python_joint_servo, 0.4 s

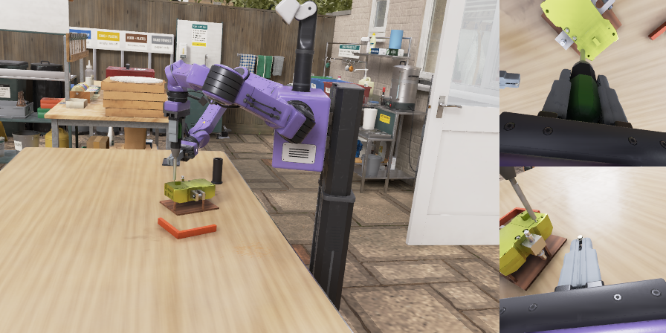R joints 113 40 33 111 83 -33 23, 506 -39 872, 33 90 -29, 94 -34 0, 2. L joints 121 41 73 108 -34 -105 81, 455 129 998, 1 -1 -100, 26 96 0, 32. Torso joints 680. Base. Camera 132 1656 1320, 4 -97 -25, -100 -6 7
right.servo_j([1.973, 0.698, 0.579, 1.936, 1.447, -0.583, 0.409])
right.gripper.move(0.002)
left.servo_j([2.113, 0.721, 1.278, 1.885, -0.589, -1.834, 1.407])
left.gripper.move(0.032)
torso.move(0.680)
base.move(0.000, 0.000, 0.000)

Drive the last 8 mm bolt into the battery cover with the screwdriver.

right.servo_j([1.972, 0.695, 0.580, 1.933, 1.446, -0.583, 0.413])
right.gripper.move(0.003)
left.servo_j([2.107, 0.720, 1.273, 1.886, -0.600, -1.832, 1.407])
left.gripper.move(0.026)
